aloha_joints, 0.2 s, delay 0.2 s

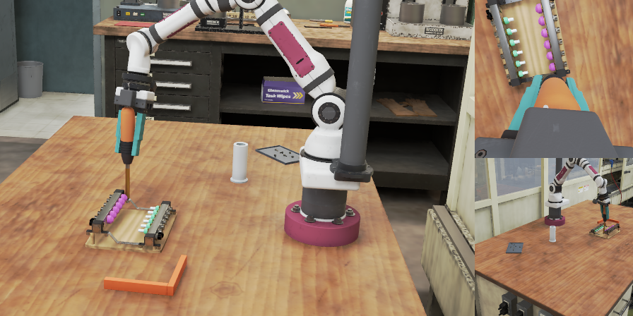R joints 12 34 90 1 65 -111, 454 -33 158, 9 25 -96, 94 -34 0, 32. Camera 150 1472 652, 3 -95 -31, -100 -5 5
[0.216, 0.591, 1.569, 0.020, 1.137, -1.936, 0.40]

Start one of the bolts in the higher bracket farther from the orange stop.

[0.216, 0.589, 1.566, 0.016, 1.143, -1.936, 0.00]
